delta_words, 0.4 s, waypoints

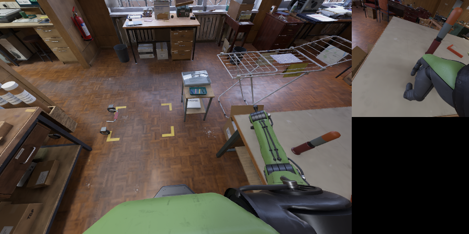R 534 671 383, 4 97 26, 96 3 -28, 14, tips 17 26 106, 17 67 108, 7 43 74, -10 40 66. Base. Head -5 54. Camera 1470, 0 81 59, 100 0 0

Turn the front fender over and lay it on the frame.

R right 15 down 1 near 48 tipnear 10 cw 13 tipleft 1 close 1t500501501i500500500m500500500r500500500 B500500500
